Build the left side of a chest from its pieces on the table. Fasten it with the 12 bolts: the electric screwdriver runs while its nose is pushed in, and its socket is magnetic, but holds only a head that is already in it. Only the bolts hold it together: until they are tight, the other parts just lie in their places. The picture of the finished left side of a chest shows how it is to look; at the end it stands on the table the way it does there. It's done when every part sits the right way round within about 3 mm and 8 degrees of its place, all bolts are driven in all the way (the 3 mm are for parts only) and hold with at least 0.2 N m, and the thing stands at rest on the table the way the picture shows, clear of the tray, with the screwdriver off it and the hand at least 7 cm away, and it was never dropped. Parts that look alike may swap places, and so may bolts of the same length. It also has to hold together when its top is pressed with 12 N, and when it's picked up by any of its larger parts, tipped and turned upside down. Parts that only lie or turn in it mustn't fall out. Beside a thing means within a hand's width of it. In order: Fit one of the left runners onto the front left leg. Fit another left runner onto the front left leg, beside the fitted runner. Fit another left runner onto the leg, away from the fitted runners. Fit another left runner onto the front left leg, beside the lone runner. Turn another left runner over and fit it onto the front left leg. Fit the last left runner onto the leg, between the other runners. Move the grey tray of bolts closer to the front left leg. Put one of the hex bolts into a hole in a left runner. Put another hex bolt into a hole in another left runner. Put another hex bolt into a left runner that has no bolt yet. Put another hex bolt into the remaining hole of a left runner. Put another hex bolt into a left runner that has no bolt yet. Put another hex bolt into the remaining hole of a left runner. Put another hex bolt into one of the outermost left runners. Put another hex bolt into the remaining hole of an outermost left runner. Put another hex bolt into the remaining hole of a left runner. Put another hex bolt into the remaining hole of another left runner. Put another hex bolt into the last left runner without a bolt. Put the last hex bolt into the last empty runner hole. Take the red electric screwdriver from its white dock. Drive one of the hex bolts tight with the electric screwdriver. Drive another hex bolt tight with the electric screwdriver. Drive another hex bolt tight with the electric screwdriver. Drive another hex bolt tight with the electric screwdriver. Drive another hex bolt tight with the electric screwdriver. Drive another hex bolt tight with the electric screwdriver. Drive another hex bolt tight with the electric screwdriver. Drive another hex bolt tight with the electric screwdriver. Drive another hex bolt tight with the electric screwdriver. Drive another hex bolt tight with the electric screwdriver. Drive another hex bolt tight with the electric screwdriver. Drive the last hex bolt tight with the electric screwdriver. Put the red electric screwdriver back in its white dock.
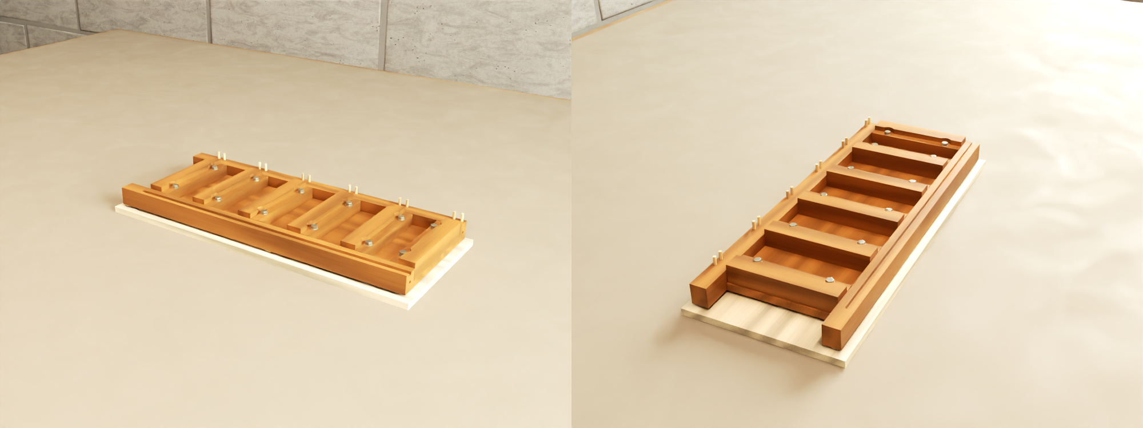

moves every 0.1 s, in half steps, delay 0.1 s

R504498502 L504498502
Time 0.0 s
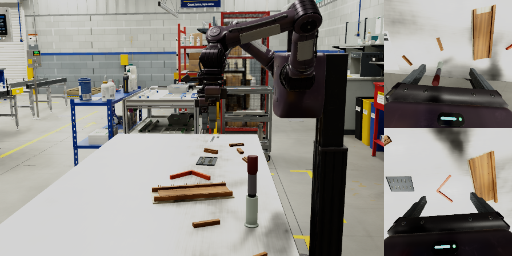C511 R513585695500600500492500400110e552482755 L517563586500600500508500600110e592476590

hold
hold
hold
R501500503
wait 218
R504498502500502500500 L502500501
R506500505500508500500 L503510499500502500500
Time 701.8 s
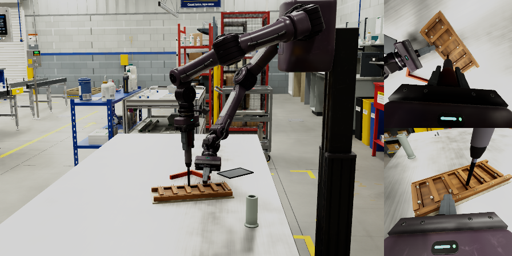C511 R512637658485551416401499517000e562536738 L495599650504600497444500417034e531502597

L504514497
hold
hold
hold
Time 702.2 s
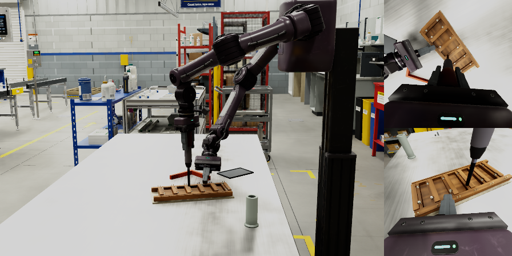C511 R512637658485551416401499517000e562536738 L495599650504600497444500417034e531502597

hold
L504514497
hold
hold
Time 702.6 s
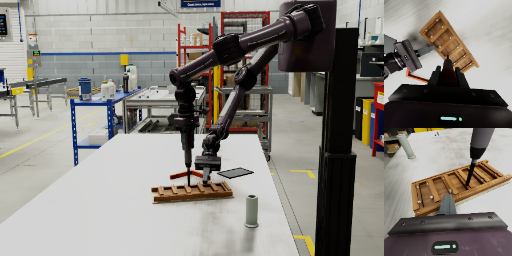C511 R512637658485551416401499517000e562536738 L495599650505600497444500417034e531502597

hold
hold
L505514498
hold
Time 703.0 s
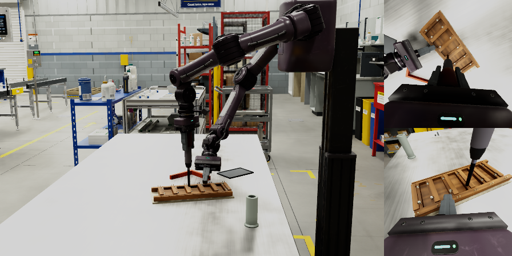C511 R512637658485551416401499517000e562536738 L495600650505600497444500417034e531502597

hold
hold
L504514497
hold
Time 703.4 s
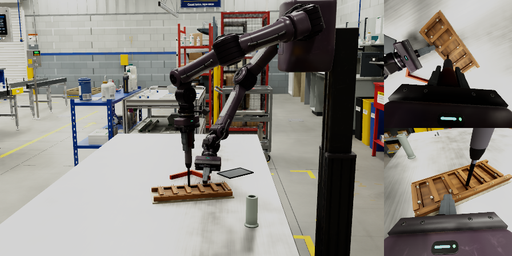C511 R512637658485551416401499517000e562536738 L495600650504600497444500417034e531502597

hold
hold
hold
L504514497
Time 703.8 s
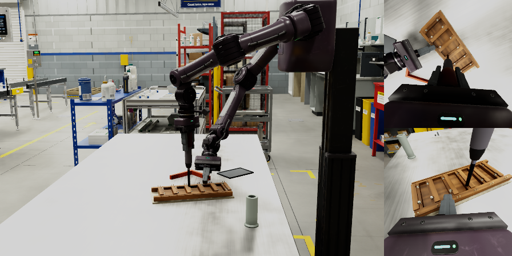C511 R512637658485551416401499517000e562536738 L495600650504600497444500417034e531502597

hold
hold
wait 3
Le513536495
L504510497
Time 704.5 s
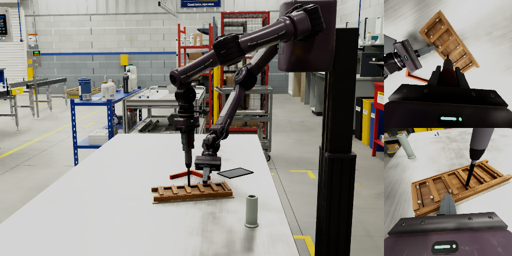C511 R512637658485551416401499517000e562536738 L495600650504600497444500417034e531502597

L504504497502500501500e502504496
L504492497e495482497
L504480497e492472498
L509476500e491470496
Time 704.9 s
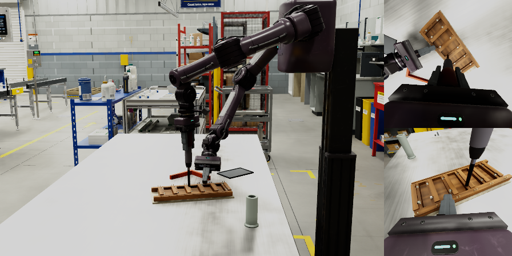C511 R511637658485551416401499517000e562536739 L495599650504600497443500418034e532504596

L519472502
L537480507
L548488510e503492490
L550498511e498486495
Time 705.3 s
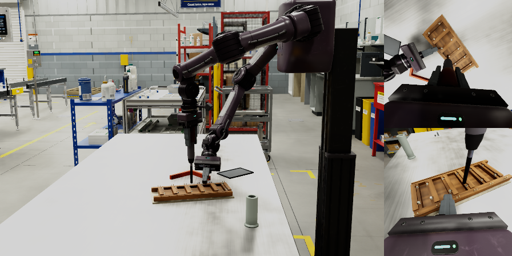C511 R511637658485551416401499517000e562536739 L499595651504600498443500418034e532500593

L543502508
L531504504
L514504503
hold
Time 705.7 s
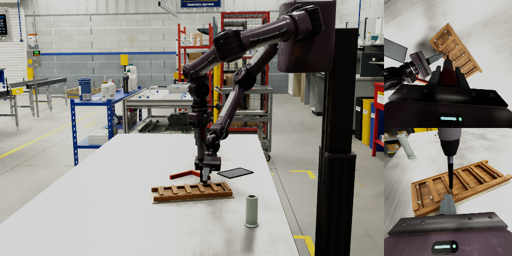C511 R512637658485551416401499517000e562536739 L509595652504600498443500418034e532499591

hold
hold
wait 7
L502498501
L502502501
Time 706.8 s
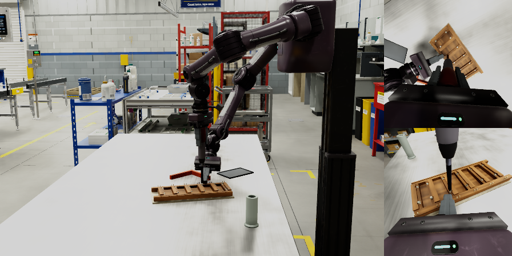C511 R511637658485551416401499517000e562536739 L509596652504600498443500418034e532499591

L502508501
L502512501
L502512501
L503512499
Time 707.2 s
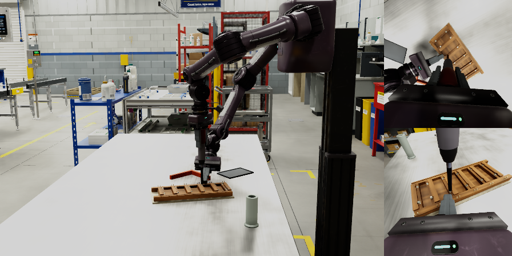C511 R511637658485551416401499517000e562536739 L509597653504600498443500418034e532500592

L501510498
L501508498
L503510499
L503510499
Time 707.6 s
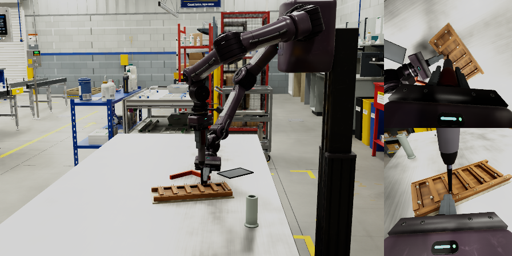C511 R512637658485551416401499517000e562536739 L509598653504600497443500418034e532500592

L503510499
L503512499
hold
hold
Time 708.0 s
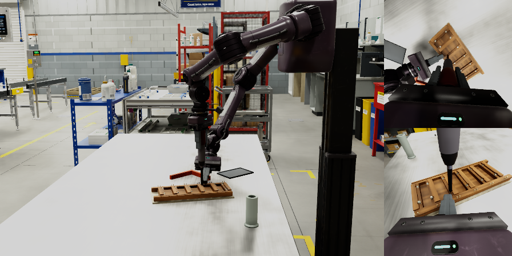C511 R512637658485551416401499517000e562536739 L509599653504600497444500417034e532500592

L503512499
hold
hold
L503512499
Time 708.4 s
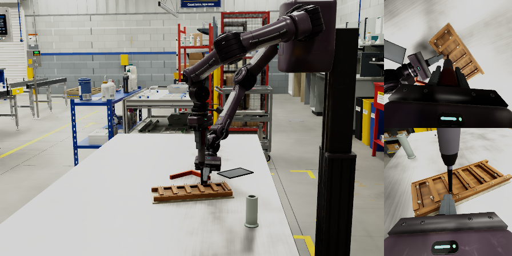C511 R512637658485551416401499517000e562536739 L509599653504600497444500417034e532500593

hold
L503512499
hold
L504512497
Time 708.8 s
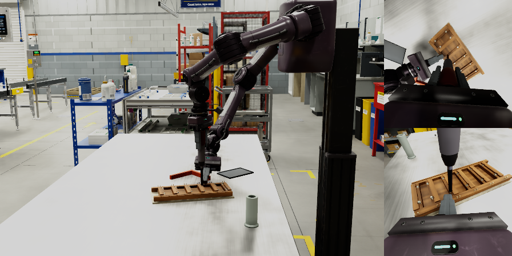C511 R512637658485551416401499517000e562536739 L508599653504600497444500417034e532500593

hold
L503514499
L503512499
hold
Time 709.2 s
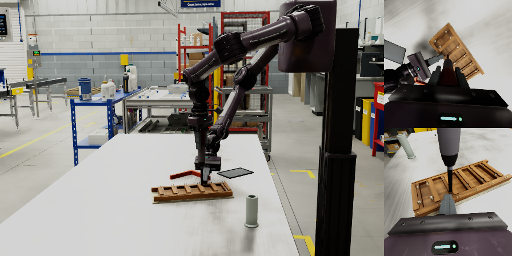C511 R512637658485551416401499517000e562536739 L508599653504600497444500417034e532501593

hold
L503514499
hold
hold
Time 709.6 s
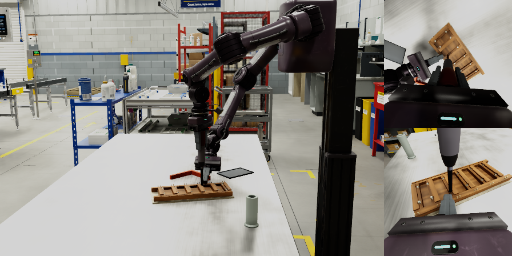C511 R512637658485551416401499517000e562536739 L508599653504600497444500417034e532501593

hold
hold
hold
hold
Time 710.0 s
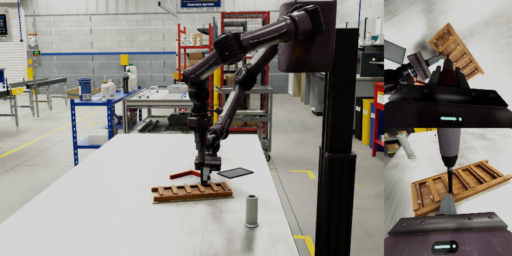C511 R512637658485551416401499517000e562536739 L508599653504600497443500418034e532501593

hold
L503514499
hold
hold
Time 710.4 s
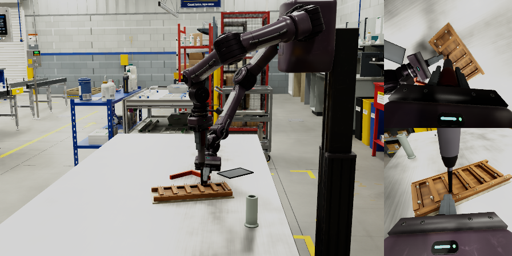C511 R512637658485551416401499517000e562536739 L508600653504600497443500418034e532501593

hold
hold
hold
hold
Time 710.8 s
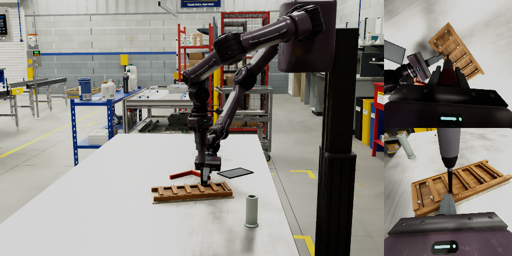C511 R512637658485551416401499517000e562536739 L508600653504600497443500418034e532501593

hold
L503514499
hold
hold
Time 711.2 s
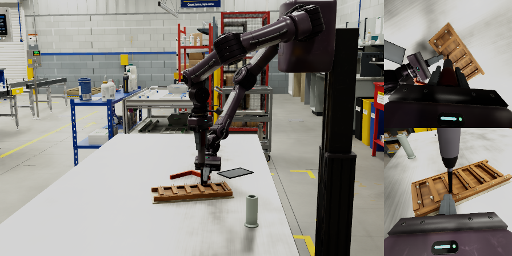C511 R512637658485551416401499517000e562536739 L508600653504600497444500417034e532501593

L504512497
hold
hold
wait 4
Le526556493
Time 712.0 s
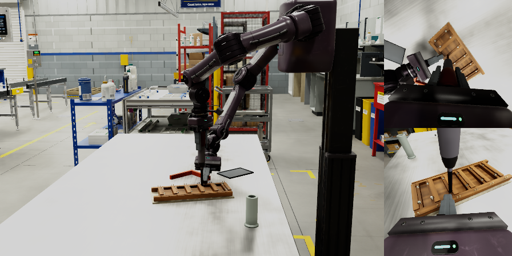C511 R512637658485551416401499517000e562536739 L508600653504600497443500417034e532501593

hold
hold
hold
hold
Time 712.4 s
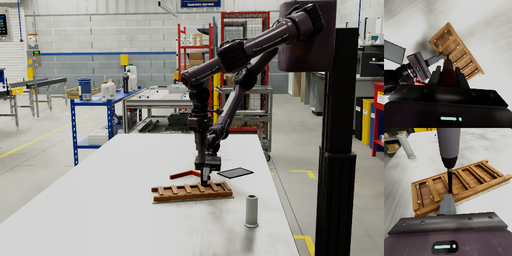C511 R512637658485551416401499517000e562536738 L508600653504600497443500418034e535507592

hold
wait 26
L504506497e498496499
L504498497e495486497
L504486497e490476497
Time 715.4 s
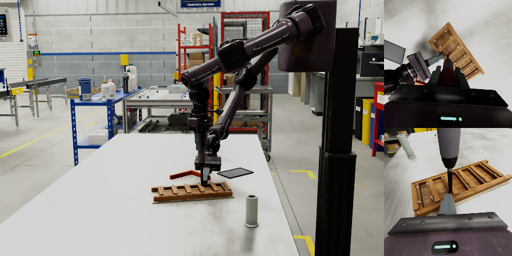C511 R512637658485551416401499517000e562536738 L509600653504600497443500418034e535507592

L507478499e488468497
L515472501e489466499
L527474504499500502500e492468498
L545486509e495480496
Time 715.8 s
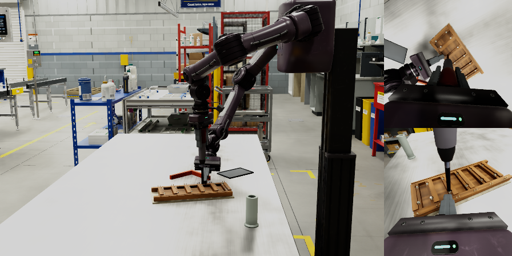C511 R511637658485551416401499517000e562536739 L510596653504600498443500418034e533501590

L551496509
L547500508e496490503
L535502506e495484506
L520502505
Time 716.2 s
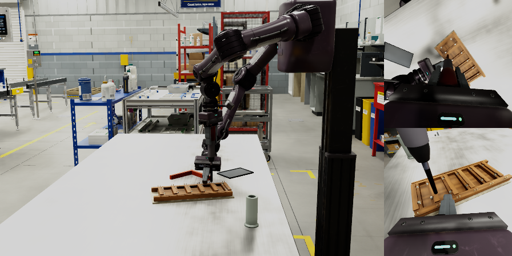C511 R511637658485551416401499517000e562536739 L520595654503600498444500417034e532497590

L510502503
hold
hold
L500498500
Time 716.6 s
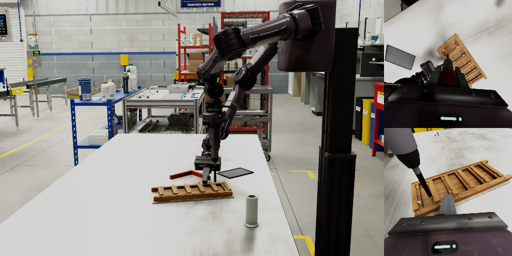C511 R511637658485551416401499517000e562536738 L522596655503600498443500418034e532497590

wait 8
L502500501
L502504501
L502508501
L502510501
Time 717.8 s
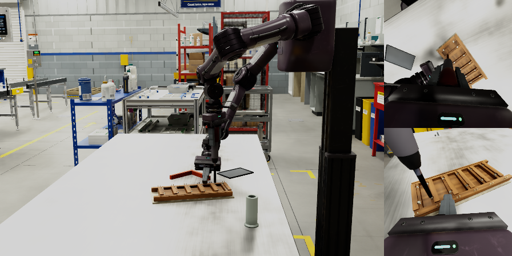C511 R511637658485551416401499517000e562536738 L522596655503600498444500417034e532497590

L503512499
L503512499
L503510499
hold
